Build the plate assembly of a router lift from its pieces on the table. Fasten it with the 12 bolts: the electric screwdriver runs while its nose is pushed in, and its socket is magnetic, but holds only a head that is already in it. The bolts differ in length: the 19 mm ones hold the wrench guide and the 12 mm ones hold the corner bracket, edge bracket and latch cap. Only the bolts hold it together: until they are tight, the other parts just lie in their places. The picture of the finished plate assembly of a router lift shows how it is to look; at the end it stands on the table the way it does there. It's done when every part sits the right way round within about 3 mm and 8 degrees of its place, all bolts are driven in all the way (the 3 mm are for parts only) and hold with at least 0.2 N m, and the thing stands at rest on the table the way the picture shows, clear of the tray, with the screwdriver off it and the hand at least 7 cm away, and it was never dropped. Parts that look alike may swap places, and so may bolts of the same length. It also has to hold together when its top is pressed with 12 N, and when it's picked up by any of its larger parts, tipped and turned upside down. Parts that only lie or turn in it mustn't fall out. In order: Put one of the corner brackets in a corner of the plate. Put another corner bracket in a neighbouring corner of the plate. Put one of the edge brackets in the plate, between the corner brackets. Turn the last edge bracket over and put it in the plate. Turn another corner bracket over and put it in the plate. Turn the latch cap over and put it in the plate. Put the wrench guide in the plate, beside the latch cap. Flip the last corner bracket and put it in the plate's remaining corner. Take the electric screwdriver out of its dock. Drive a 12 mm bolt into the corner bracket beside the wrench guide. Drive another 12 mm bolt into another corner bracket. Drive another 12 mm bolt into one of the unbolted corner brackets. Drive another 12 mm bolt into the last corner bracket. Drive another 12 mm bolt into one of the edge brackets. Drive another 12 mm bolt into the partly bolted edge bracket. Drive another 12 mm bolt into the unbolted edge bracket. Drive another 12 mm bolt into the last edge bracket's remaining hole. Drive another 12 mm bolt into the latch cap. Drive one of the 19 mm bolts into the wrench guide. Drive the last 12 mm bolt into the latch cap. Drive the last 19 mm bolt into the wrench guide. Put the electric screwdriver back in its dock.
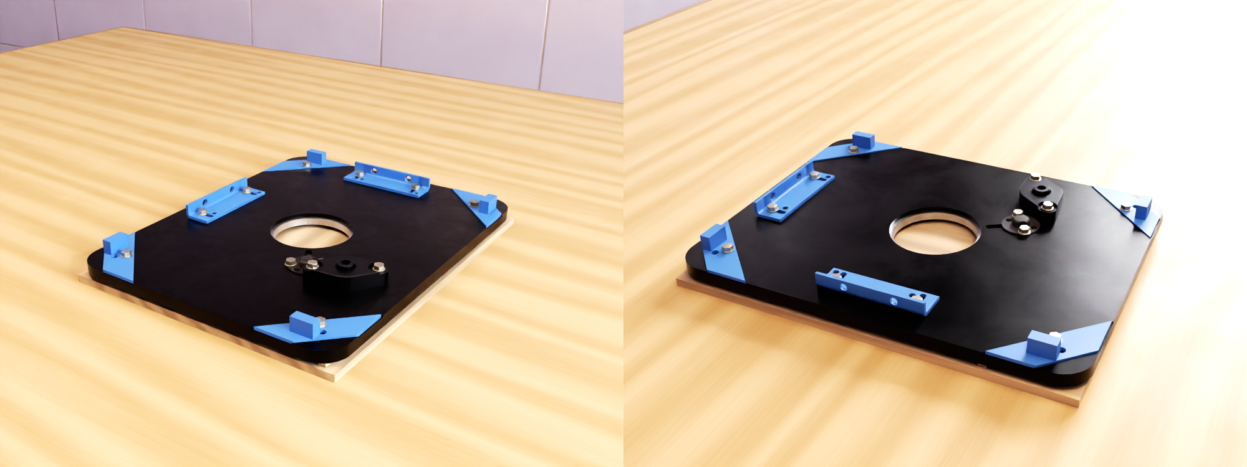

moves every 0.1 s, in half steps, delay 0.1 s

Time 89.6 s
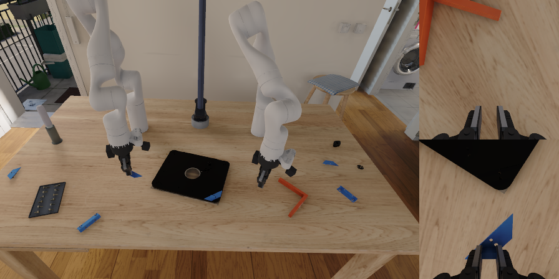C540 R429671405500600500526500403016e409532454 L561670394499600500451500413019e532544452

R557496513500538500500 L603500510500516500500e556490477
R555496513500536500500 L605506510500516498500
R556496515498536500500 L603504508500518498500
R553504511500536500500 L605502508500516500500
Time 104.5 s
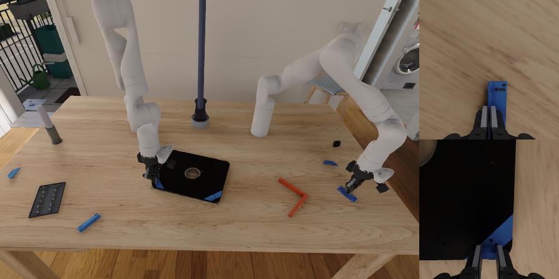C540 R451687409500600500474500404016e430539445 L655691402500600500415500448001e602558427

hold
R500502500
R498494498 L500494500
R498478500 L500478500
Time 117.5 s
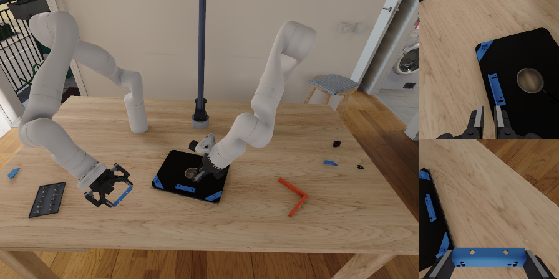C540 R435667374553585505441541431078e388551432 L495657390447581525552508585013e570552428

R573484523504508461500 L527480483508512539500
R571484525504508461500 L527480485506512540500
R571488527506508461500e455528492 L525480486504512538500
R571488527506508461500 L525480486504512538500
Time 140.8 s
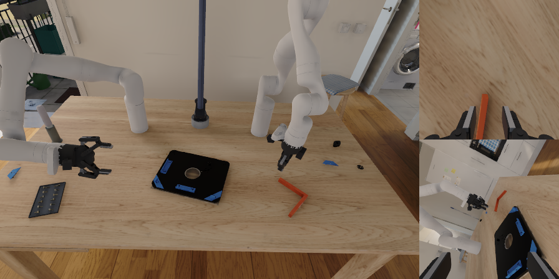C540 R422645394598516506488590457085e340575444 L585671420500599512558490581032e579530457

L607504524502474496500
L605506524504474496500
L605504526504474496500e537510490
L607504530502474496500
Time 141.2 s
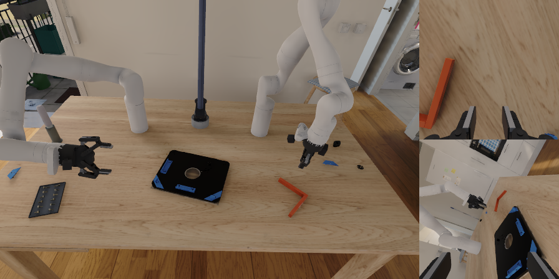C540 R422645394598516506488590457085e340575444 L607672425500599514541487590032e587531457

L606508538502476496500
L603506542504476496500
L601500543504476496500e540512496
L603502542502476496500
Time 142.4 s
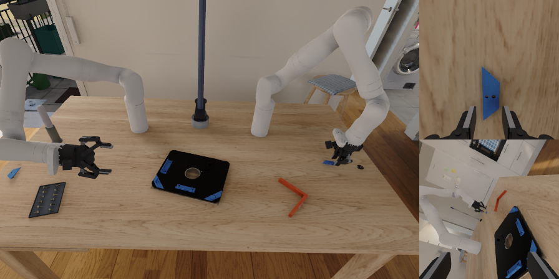C540 R422645394598516506488590457085e340575444 L654687444500598517503483598032e616543450

L500514502
L500510500
L500506502
L500502502
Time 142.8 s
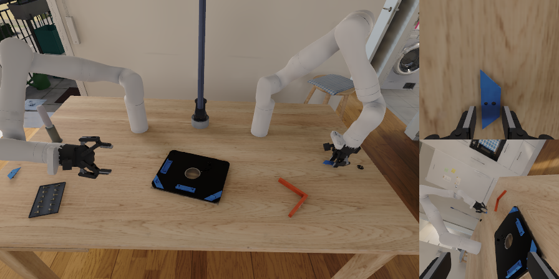C540 R422645394598516506488590457085e340575444 L654690445500598517503483598032e616545448

L500502502
hold
hold
hold
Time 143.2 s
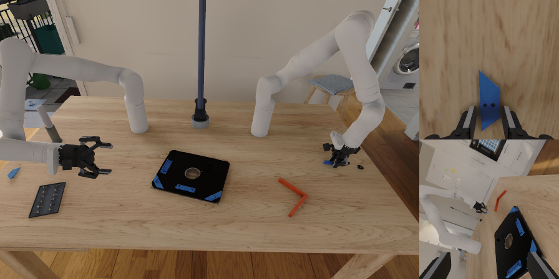C540 R422645394598516506488590457085e340575444 L654691445500599517503483598032e617545448

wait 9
L500500500500500500468
hold
hold
hold
hold
hold
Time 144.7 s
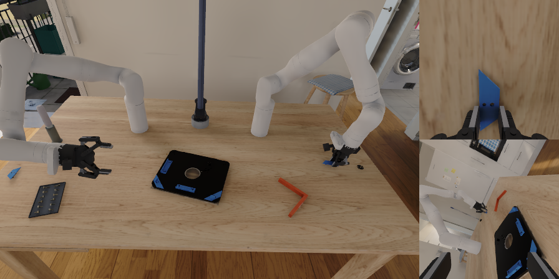C540 R422645394598516506488590457085e340575444 L654691445500599517504483598021e617545448

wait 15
R502500500500500500460 L500496500
R516502498500500500460 L500482500
R534502499500500500460 L498462498
R560500502 L491434493500498504500
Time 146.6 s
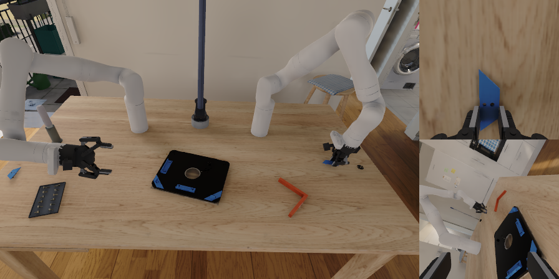C540 R423645393598516506488590457085e340575444 L654689445500599517503483598021e616544448

R579500502500500500460 L479420486501498508500
R597498503500500500473 L453424474501496514500
R600500498 L424442465502494520500
R602500498 L407464455503492526500e480494496
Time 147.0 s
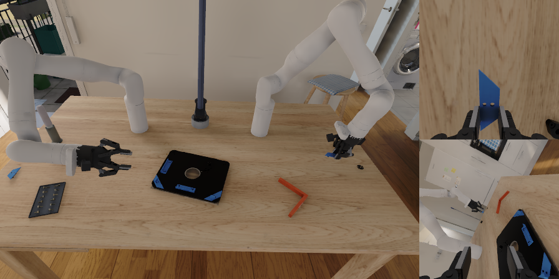C540 R438645394599516506488590457036e345574440 L649675443495598517503483599021e610537456

R600500498 L399482450501490528500
R598500497 L394494448501490530500
R598502495 L394496448501492530500
R594506497 L395494450501492530500
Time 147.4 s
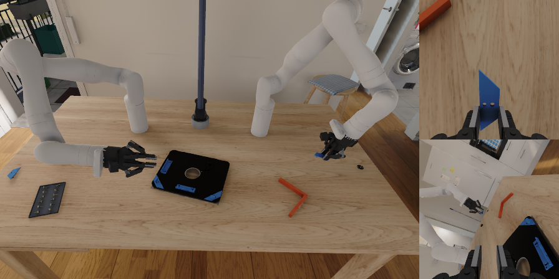C540 R460645393598516507488590457018e353573433 L629669433477596517499483598021e607537454

R588506498 L393492452501490530500
R568506501 L393492454501490530500e502516476
R548504501 L391494458501490530500
R526506501 L393490458501492530500
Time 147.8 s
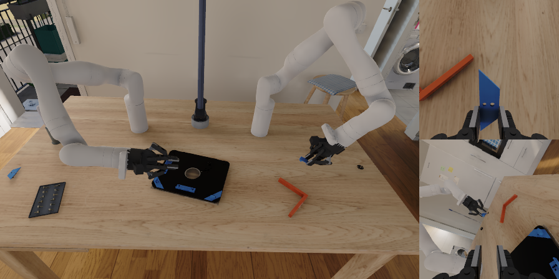C540 R479647393598516507488590457018e362576425 L605667422454588516497481598021e607540449

R516504502 L394490460503492532500
R506502501e508496497 L396490462501490532500
R504500502 L396490466501490532500
L396486466501490530500
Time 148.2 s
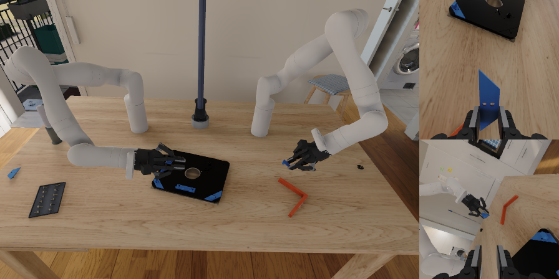C540 R482647393598516506488590458018e363576424 L586665414438578514495479598021e608543445

R500500500 L394486466503492530500e501526470
L390484466503492532500
L389484471503490532500
L389484475503490532500
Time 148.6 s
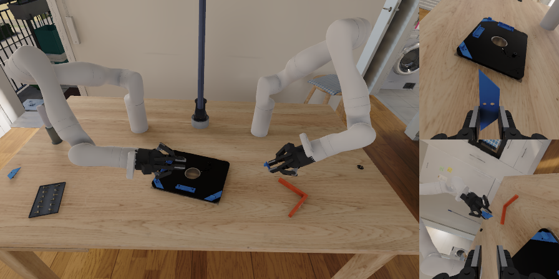C540 R482647393598516506488590457018e364575424 L564662407423563511495476597021e609548439

L389486477503490532500
L389488479503490532500e500542460
L390490481503492532500
L388490481503492532500
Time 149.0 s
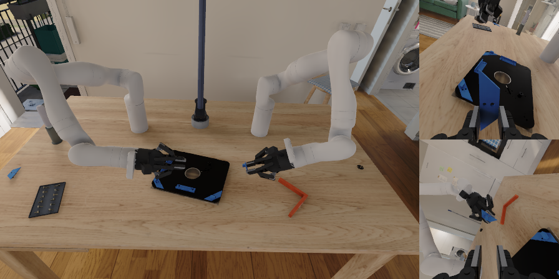C540 R482647393598516506488590457018e363575424 L541659402410544508494472596021e609555432

L388490483505492532500
L387490491505492532500
L389492495505492532500
L395492494503492530500e483568451
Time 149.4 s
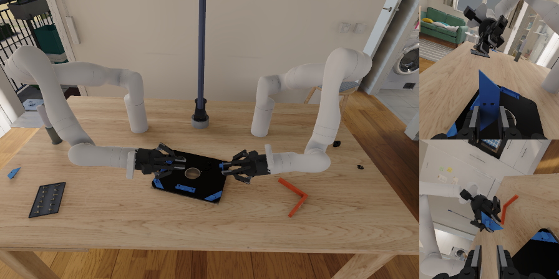C540 R482647393598516506488590457018e364575424 L518657399403523505497468595021e608567422

L407490493503492526500
L427490493504494520500
L449494493503494514500
L469498495501496510500
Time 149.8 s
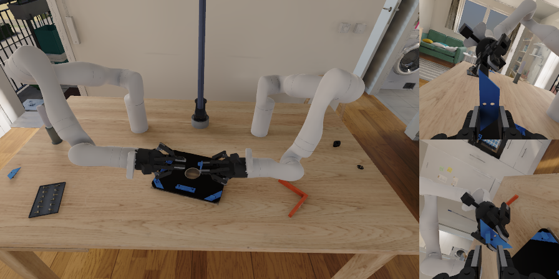C540 R482647393598516506488590457018e364575424 L499655397400505501499466594021e604579414

L484500498
L494500497
L496498498
hold
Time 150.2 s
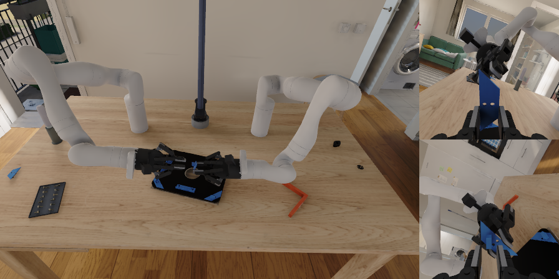C540 R482647393598516506488590457018e363575424 L495654396400500499499465594021e603583412

hold
hold
L500500500500500502500
hold
hold
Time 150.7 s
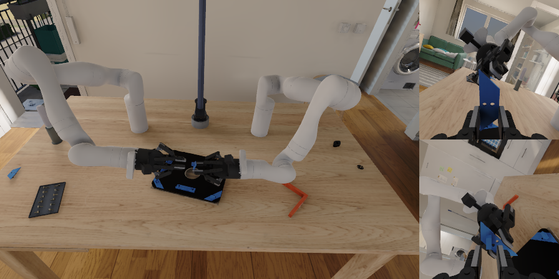C540 R482647393598516506488590457018e363575424 L495654396400500499499465594021e603583412

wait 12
R502500500
R510502501
R518502504
R523504506
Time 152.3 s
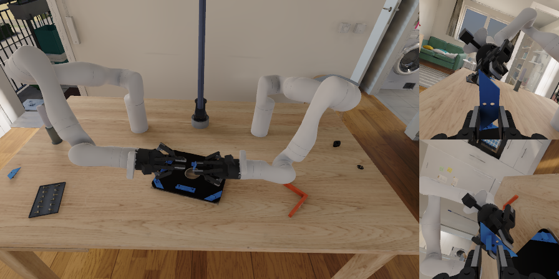C540 R483647393598516506488590457018e364576424 L495654396400500499499465594021e603584411

R518504504
R516504502
R512502501498500500500
R510502499
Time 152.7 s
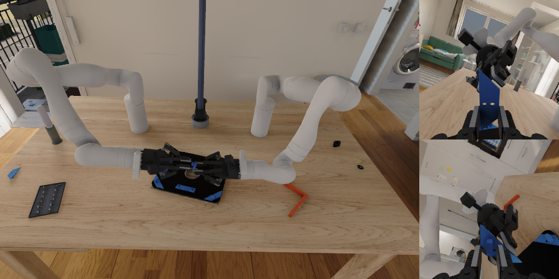C540 R487648394598516506488590457018e366577422 L495654396400500499499465594021e603584411

R506502499
R506500501
hold
R504500502
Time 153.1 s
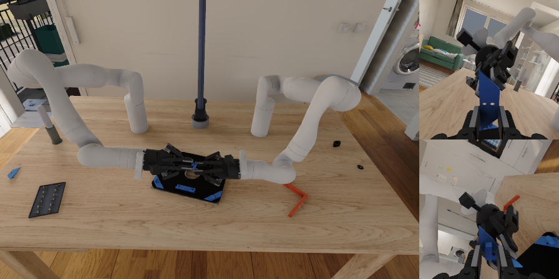C540 R488648394598516506488589457018e366577422 L495654396400500499499465594021e603584411

R502502500
R502502500500500500481
hold
hold
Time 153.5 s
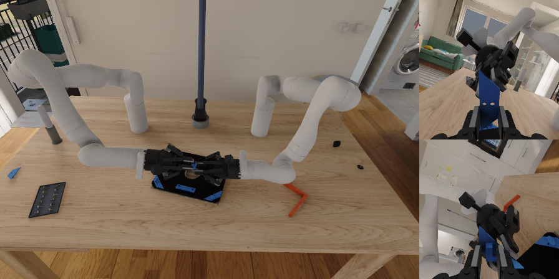C540 R489649394598516506488589457018e367577421 L495654396400500499499465594021e603584411

hold
hold
hold
hold
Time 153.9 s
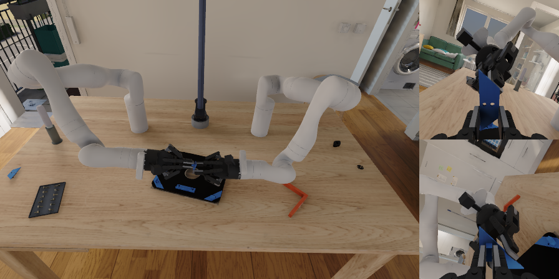C540 R489649394598516506488589457007e366577421 L495654396400500499499465594021e603584411

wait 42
L500500500500500500514
L500500500500500500511
hold
hold
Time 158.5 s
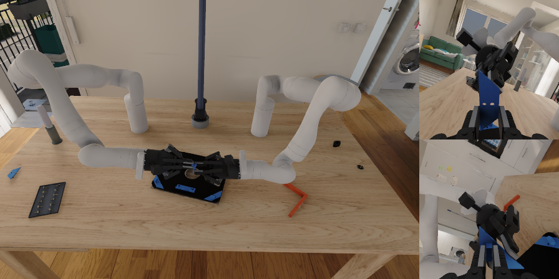C540 R489649394598516506488589457007e366578421 L495654396400500499499465594031e603584411

R500498500 L500500500
R488496501 L512500501
R470494501500500502500 L530500501
R457496510497498508500 L560502500502500496500
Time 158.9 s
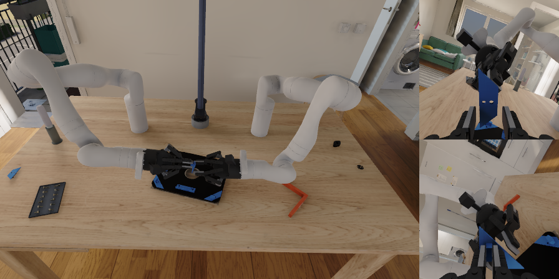C540 R487648394598517506487589457007e366577422 L496654397400500499499465594032e603584412

R456502524490496517500 L583502506505500493507
R467510535484494524500 L603506510509498487500
R480516540481494530500 L610510514514498481500
R490516547481492532500 L612512513516498474500
